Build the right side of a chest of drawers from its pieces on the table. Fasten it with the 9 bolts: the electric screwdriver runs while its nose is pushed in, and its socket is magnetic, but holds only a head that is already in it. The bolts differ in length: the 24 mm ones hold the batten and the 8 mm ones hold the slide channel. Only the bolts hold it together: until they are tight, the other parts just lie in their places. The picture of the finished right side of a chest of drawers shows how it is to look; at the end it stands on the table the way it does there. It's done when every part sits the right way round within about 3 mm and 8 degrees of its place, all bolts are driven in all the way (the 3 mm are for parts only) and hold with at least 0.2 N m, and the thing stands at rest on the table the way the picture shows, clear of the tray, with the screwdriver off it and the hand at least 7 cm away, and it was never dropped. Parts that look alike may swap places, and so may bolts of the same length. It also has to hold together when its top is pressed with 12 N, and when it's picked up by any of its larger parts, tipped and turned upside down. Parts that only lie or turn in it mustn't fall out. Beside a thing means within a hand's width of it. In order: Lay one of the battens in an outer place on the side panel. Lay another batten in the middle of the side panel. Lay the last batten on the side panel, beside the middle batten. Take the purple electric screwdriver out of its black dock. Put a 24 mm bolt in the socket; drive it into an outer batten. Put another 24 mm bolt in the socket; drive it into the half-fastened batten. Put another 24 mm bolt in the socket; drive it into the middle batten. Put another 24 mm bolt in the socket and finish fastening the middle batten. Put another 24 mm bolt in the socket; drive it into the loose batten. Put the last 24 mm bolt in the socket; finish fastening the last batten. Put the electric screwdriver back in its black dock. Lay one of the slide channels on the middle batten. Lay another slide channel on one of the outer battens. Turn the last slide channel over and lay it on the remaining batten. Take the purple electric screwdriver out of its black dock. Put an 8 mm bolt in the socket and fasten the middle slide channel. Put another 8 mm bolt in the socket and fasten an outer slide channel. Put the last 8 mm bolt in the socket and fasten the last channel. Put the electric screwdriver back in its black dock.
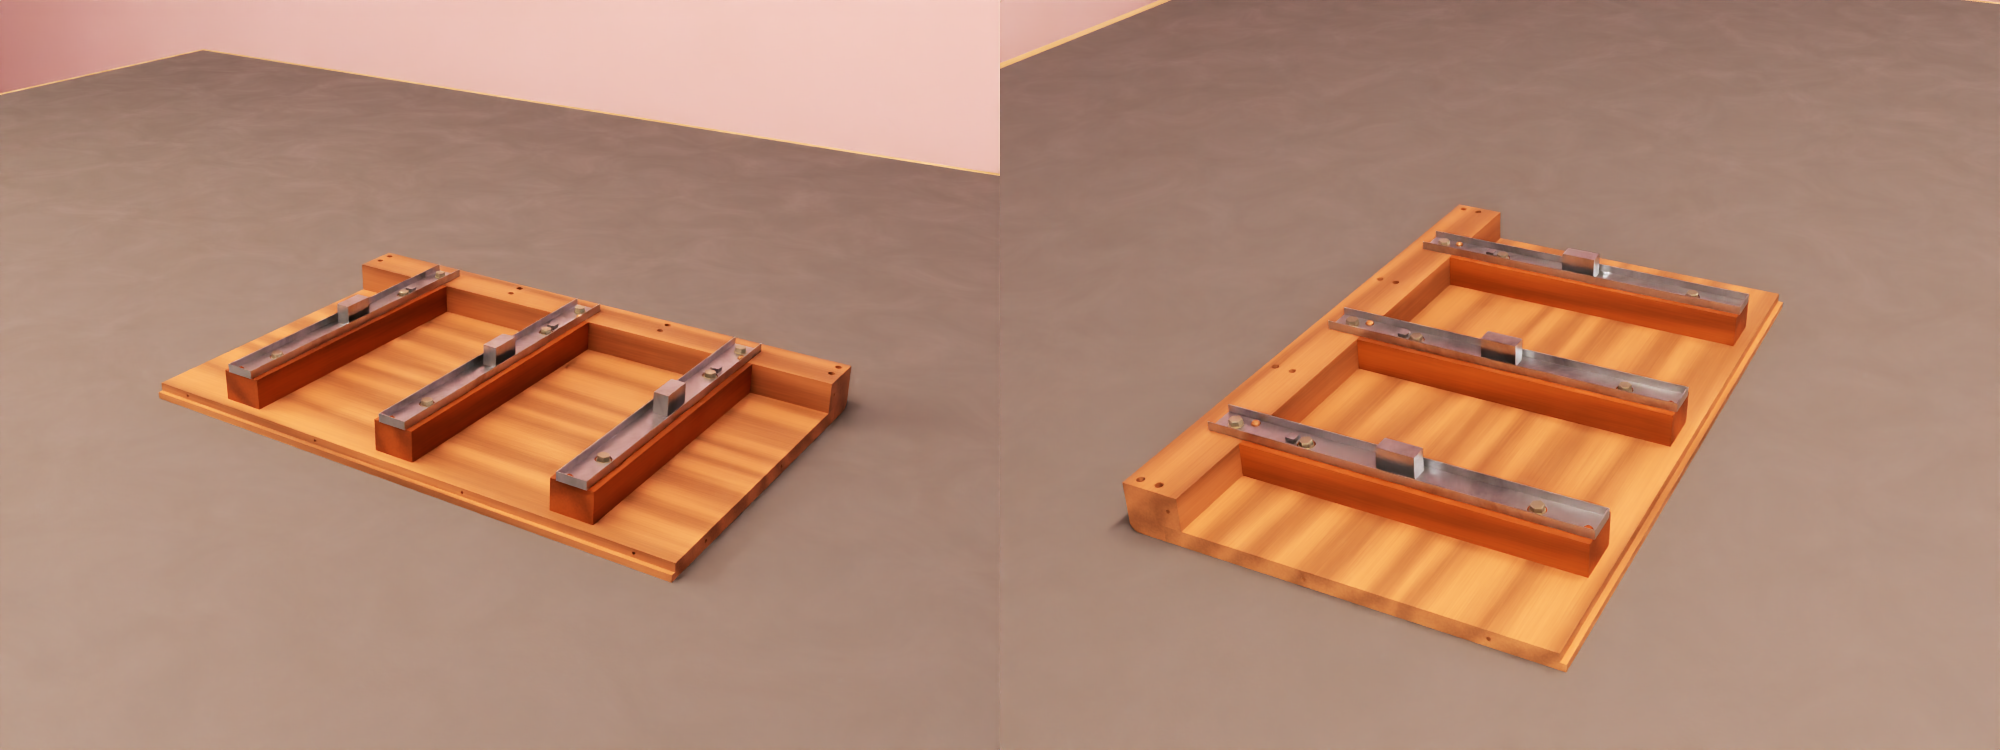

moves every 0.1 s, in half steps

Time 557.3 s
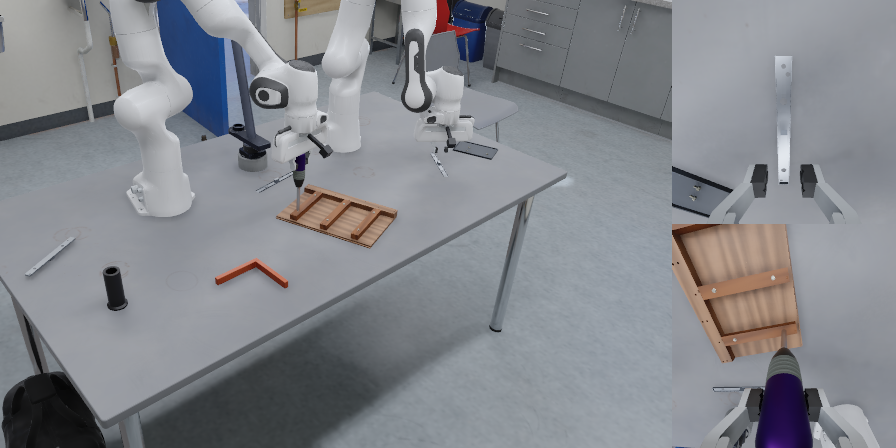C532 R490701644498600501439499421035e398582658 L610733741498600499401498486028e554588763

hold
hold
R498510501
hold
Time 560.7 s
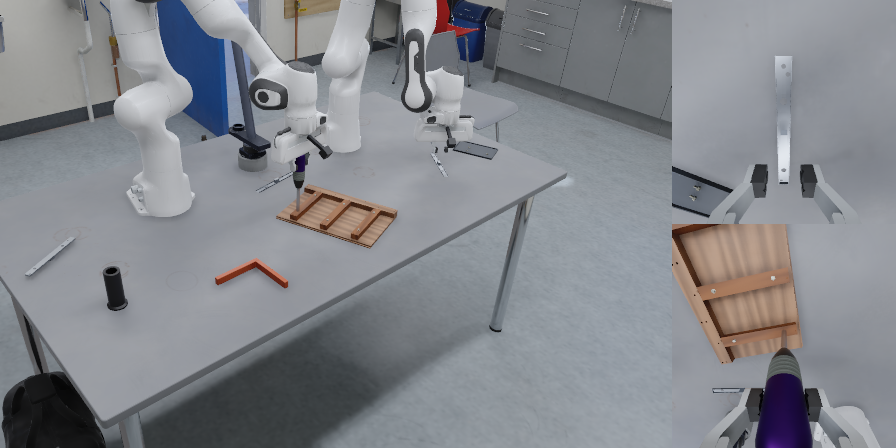C532 R490702644498600500439499421035e398582658 L610733741498600499401498486028e554588763

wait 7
R498506501
R498500501
R498496501
R497498500
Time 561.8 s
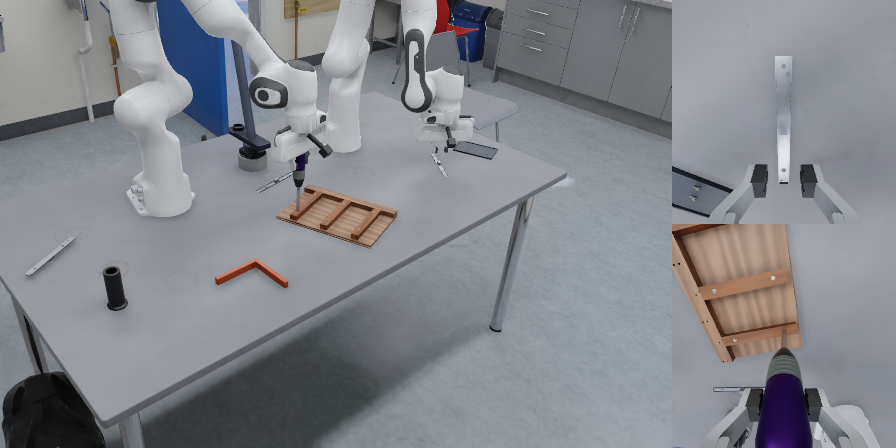C532 R490701644498600500439499421035e397582659 L610733741498600499401498486028e554588763

R496500498503500497500
R492500494506500495500
R487500488509500492500
R483502483514500488500
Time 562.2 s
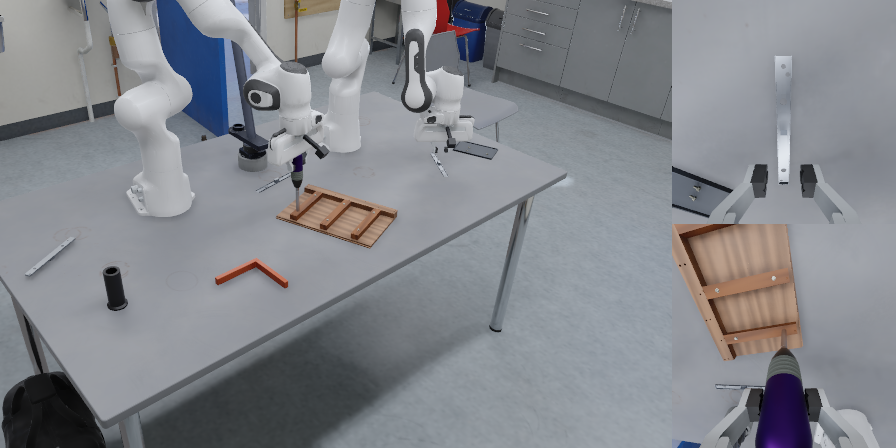C532 R488701642503600504440505420035e395581659 L610734741498600499401498486028e554588763

R480502480515500487500
R477504480517500486500
R479504479517502486500
R479506479515502487500
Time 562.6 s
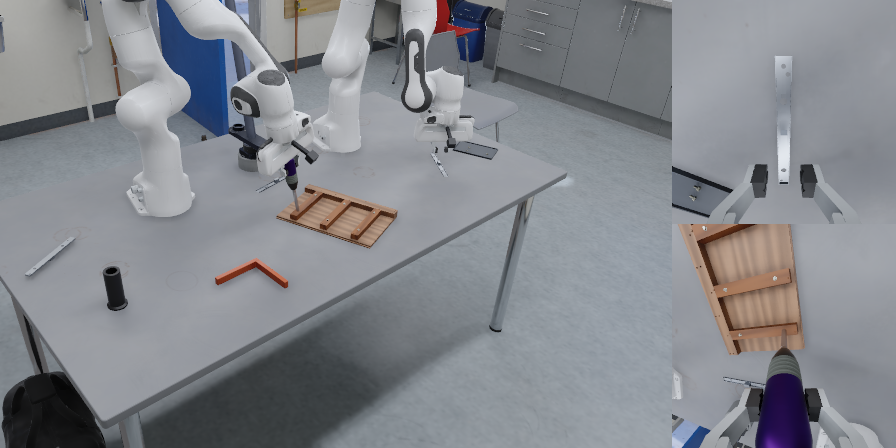C532 R484702637515598517441522422035e391581658 L610733741498600499401498486028e554588763

R480506480514500488500
R481506482512500490500
R487506485509500492500
R491504489506500498500
